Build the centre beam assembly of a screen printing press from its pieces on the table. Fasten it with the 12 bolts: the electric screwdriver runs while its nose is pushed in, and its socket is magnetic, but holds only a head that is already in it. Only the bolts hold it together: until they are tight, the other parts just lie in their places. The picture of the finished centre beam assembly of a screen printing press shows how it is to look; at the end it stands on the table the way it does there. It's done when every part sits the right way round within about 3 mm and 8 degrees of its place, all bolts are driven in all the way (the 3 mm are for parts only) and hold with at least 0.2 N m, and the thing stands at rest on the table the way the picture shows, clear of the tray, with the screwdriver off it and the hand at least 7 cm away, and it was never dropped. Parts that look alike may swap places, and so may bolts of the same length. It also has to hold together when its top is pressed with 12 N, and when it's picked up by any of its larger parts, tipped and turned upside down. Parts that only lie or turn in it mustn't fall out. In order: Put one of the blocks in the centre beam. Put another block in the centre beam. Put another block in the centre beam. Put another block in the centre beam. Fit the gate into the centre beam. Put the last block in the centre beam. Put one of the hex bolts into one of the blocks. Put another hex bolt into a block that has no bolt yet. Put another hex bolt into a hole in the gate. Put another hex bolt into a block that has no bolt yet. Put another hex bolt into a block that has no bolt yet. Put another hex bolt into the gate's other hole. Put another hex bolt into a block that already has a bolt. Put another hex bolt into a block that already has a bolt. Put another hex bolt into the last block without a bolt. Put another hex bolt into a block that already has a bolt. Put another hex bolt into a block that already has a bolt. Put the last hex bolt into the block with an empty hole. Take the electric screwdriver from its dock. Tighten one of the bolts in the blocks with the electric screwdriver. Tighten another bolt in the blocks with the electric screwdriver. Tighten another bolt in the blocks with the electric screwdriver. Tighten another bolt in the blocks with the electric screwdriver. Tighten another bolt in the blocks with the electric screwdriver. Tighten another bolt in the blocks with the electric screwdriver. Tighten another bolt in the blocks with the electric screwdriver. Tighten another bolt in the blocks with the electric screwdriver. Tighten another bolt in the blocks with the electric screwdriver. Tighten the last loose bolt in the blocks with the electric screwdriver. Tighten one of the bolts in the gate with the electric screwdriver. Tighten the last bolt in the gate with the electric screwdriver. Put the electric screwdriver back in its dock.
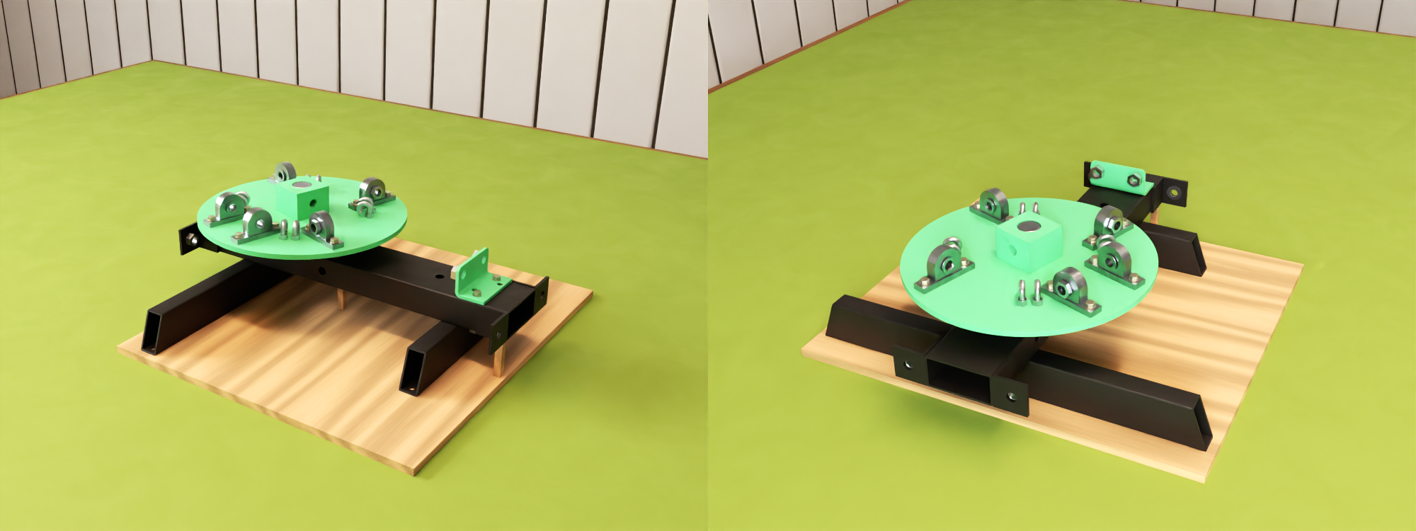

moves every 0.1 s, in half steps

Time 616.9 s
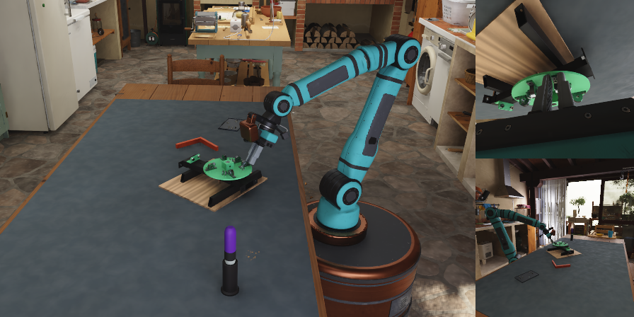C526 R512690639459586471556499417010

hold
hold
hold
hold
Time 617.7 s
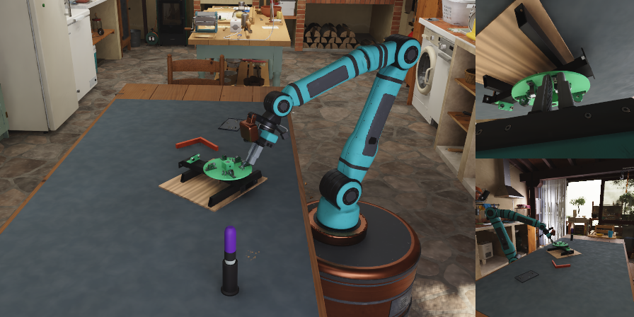C526 R512690639459586471556499417010

hold
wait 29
R502494504
R500482510
R498476525499512502500
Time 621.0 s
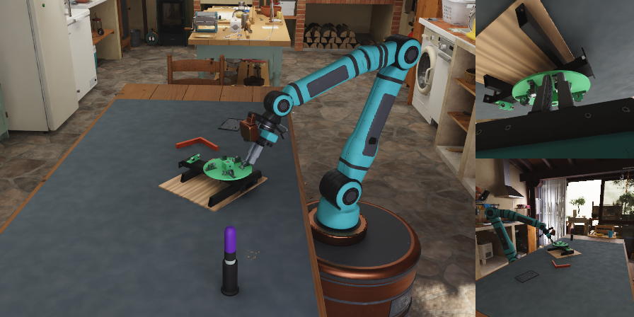C526 R512689640459586471556499417010

R495480547498530503500
R491488571497552505503
R490496592499568506500
R487502607498578508505
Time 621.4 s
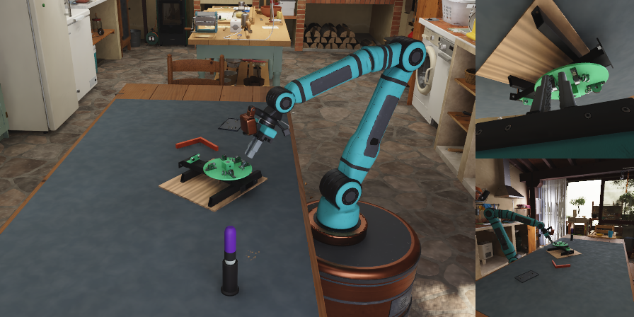C526 R511687649452585480536498407013

R482506619501582509500
R477508626502584509505
R475506630503584508500
R477508633504584510503
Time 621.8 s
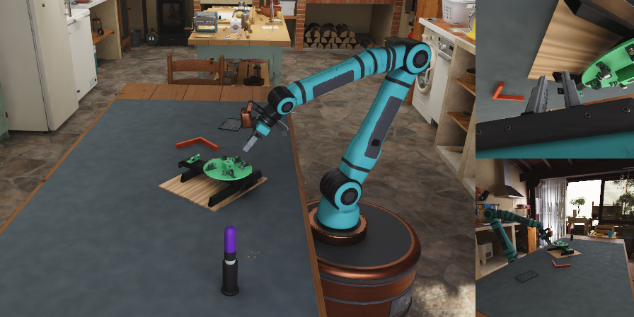C526 R508688669445583503491498400023

R478508635505584510500
R479510635506582509500
R478510636507582508500
R476512637507580506500
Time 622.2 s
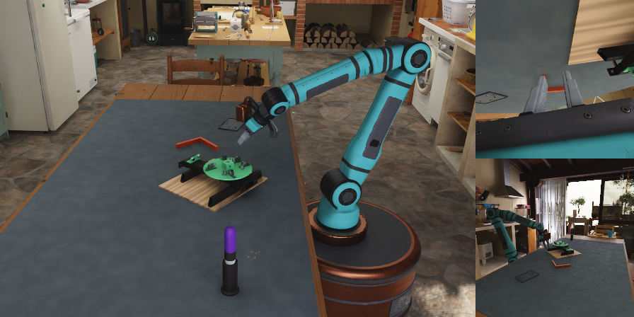C526 R504690691449581529448498414026

R476512637508580505500
R477512637509580505500
R478512638510578504500
R478512640510578503500
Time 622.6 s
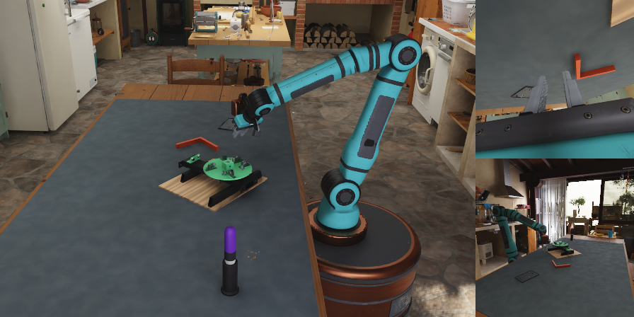C526 R500692713465578551417499445026

R480512640509578504500
R480512640510578503500
R480510640510580502500
R482510638511580499500
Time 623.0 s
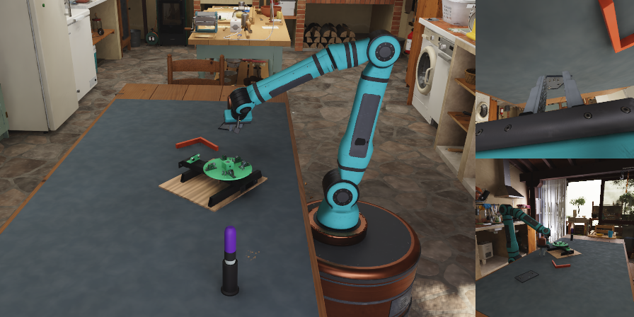C526 R496695735489576564401499485026

R482512637510580498500
R483514634510578498500
R484514632510578497500
R484512629509580496500
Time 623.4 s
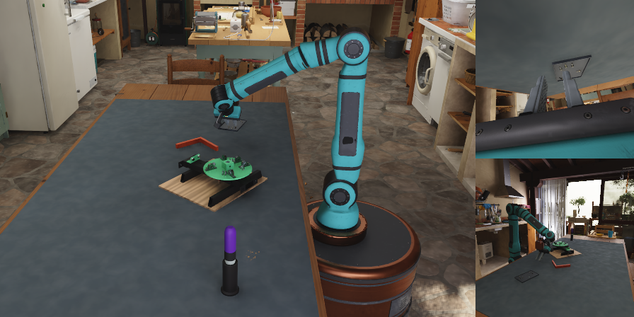C526 R493697757519573565404499529026

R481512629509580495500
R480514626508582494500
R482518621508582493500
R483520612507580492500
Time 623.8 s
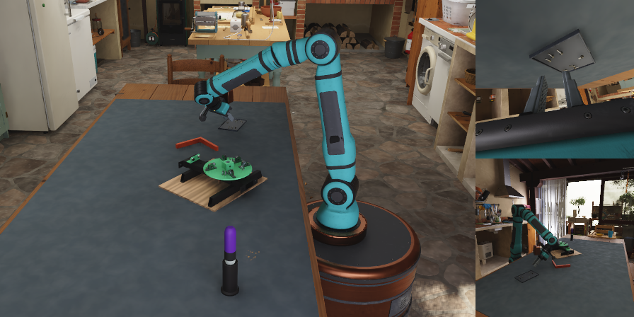C526 R490699777548570552427500568026

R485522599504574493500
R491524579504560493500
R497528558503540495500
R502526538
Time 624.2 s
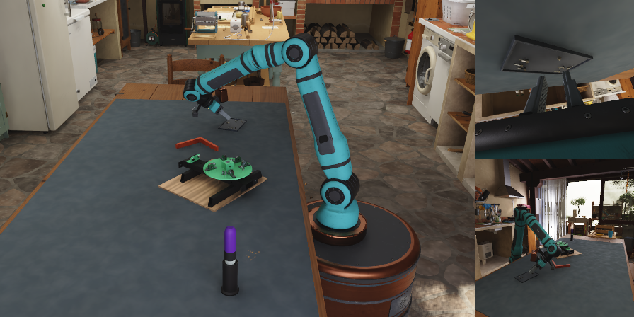C526 R488704792566567533456500590026

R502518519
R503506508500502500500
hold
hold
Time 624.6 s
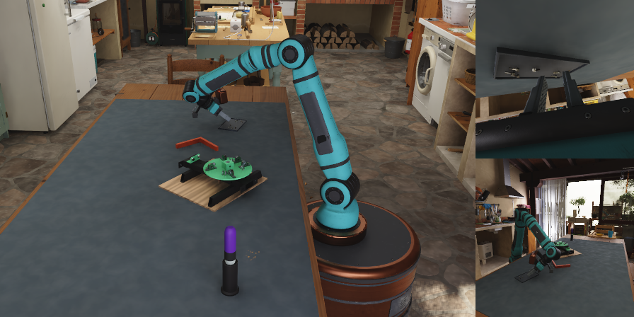C526 R488706794568567531459500591026

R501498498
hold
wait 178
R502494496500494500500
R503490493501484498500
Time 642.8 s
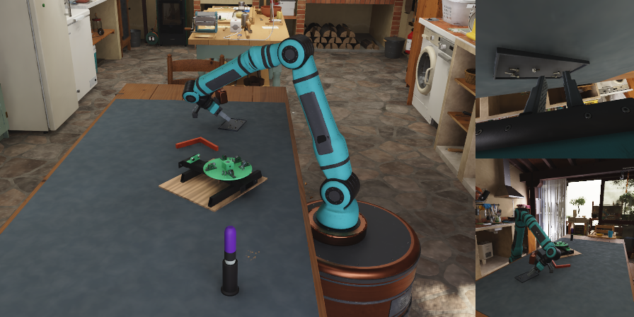C526 R488706794568567531459500591026

R507488485503470497500
R510488480504460497500
R512490474505448496500
R512492472505440496500
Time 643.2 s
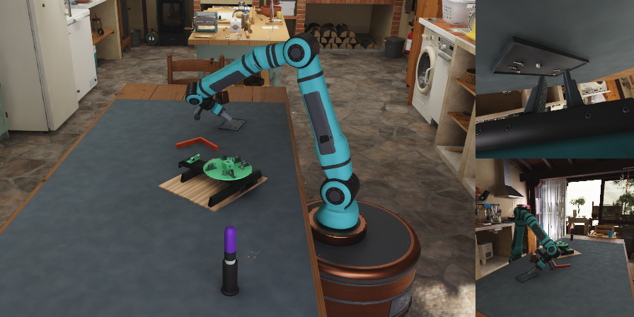C526 R489705792562565545441500581026

R513494472505440496500
R511496475505444497500
R509504480504456496500
R507510486503468497500
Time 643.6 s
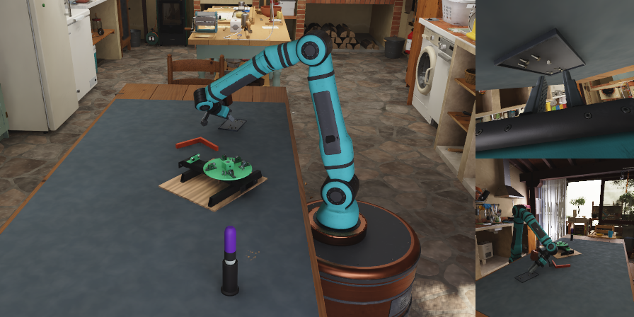C526 R491705788546562564419500558026

R505508494502482499500
hold
R502500499
hold
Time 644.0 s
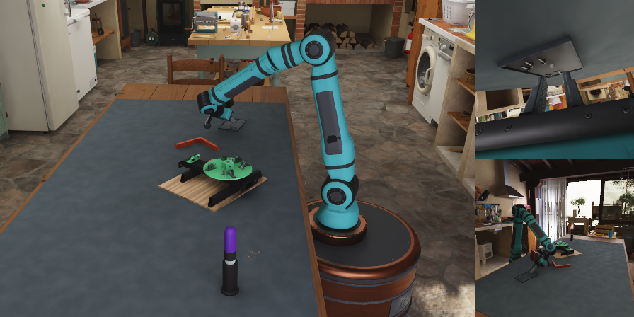C526 R491706787541561568414500552026

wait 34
R502500499500500500487
R503504501500502500500
R505510504
R505512504
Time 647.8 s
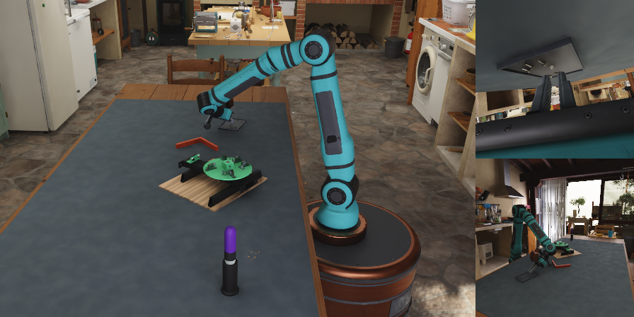C526 R491707788541561567415500552013

R505512504500502500500
R504512502
R503510501
R503506501
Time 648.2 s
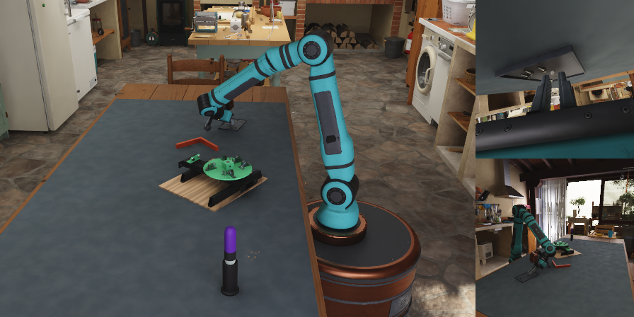C526 R492709789542561567415500553013

hold
hold
R502500499
hold
R503500498500500500487
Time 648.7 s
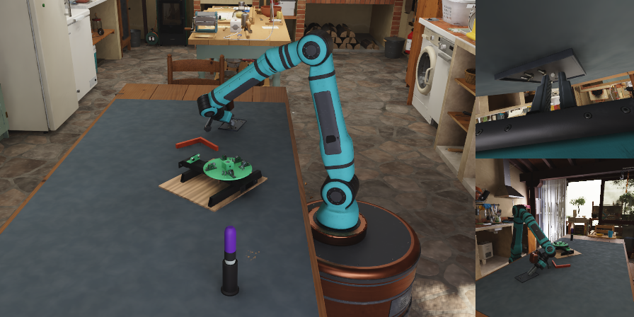C526 R492710789542561567415500553013

hold
hold
R501496497
hold
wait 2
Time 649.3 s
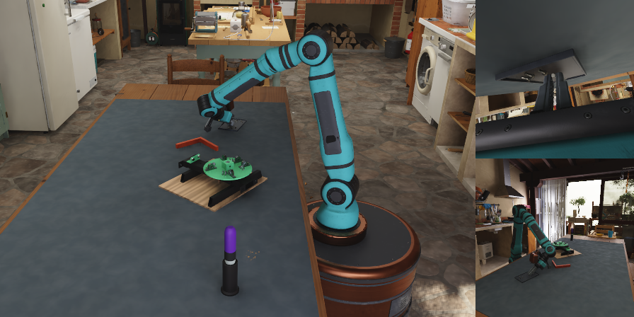C526 R492710789542561567415500553006

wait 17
R499486491501498502500
R497474481498496504500
R491464456490486506500
R484464432480476510500
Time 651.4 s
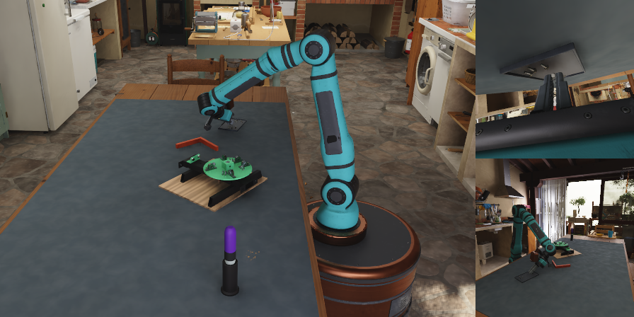C526 R491707786540563567414500551006

R479464410473466514500
R474464394467462516500
R471466385465460515500
R467468379464458513500
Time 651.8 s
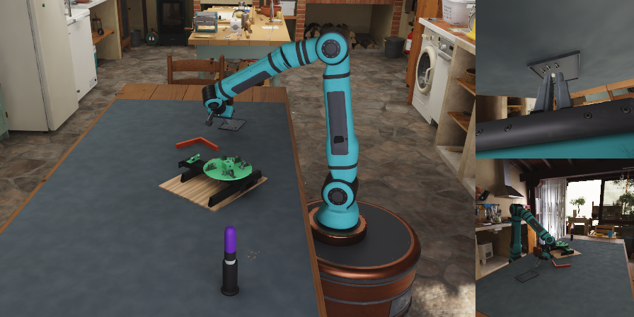C526 R487702770522576562406500533006

R465472377464458511500
R465476373463460509500
R465478371462460506500
R464478370464462502500
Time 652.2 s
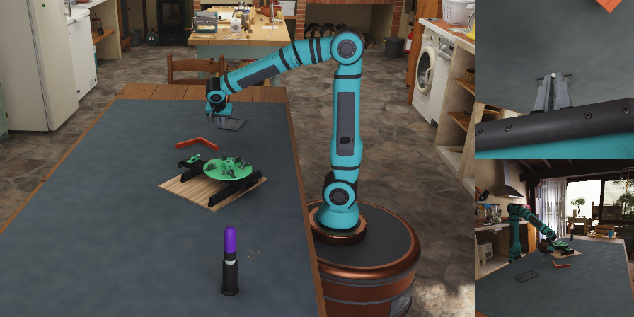C526 R481698750505587549401500511006

R461478371464462502500
R463480374464462500500
R463482374464462498500
R466484372464462496500
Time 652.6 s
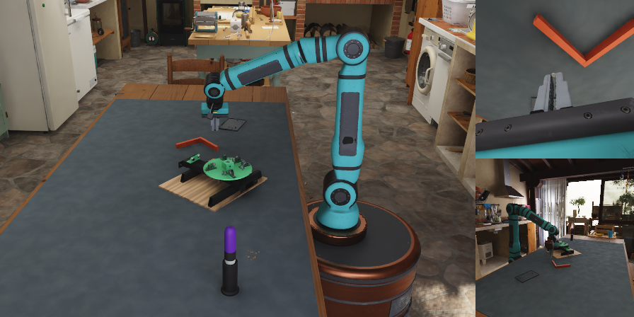C526 R476695732497594534400500492006

R467484370464462494500
R468482369465462492500
R468484371465462491500
R466486371466462489500
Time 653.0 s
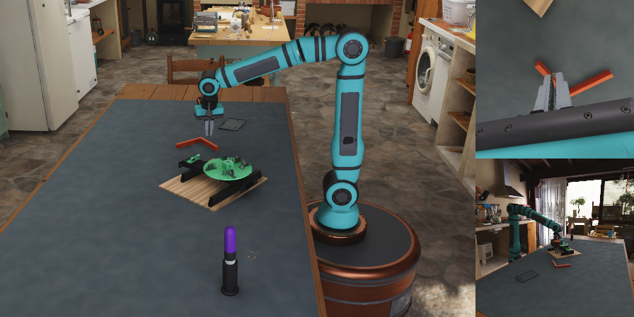C526 R470692709496599513405500469006

R465488369466462487500
R465488369465460484500
R464488370467460481500
R465490372466460478500
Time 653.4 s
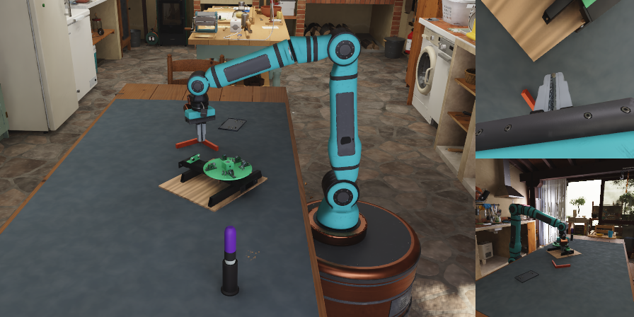C526 R464691688503600495414500448006

R466492373468458476500
R468494375468458476500
R473496384469458474500
R476500397473462474500
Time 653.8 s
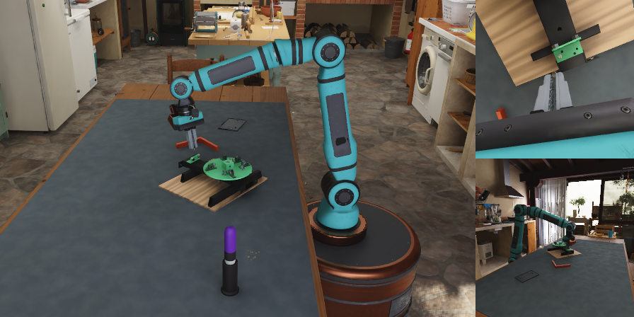C526 R459690670517597483427501432006

R482510421479470479500
R487518447
R494518471
R498512488498498497500
